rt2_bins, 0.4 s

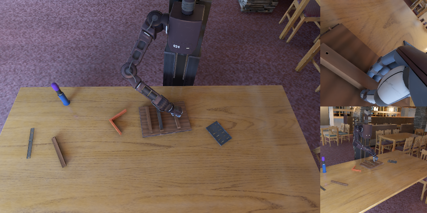R 362 36 31, 1 -1 -100, -35 94 -1, 17, tips 13 23 105, 20 52 105, 5 53 105, -8 35 51, -18 34 46. Base. Camera 1021 51 1180, -52 -10 -85, -21 98 2

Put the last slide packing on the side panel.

0 128 128 131 127 128 127 250 128 128 128 128 128 128 128 128 128 128 128 128 128 128 128 128 128 128
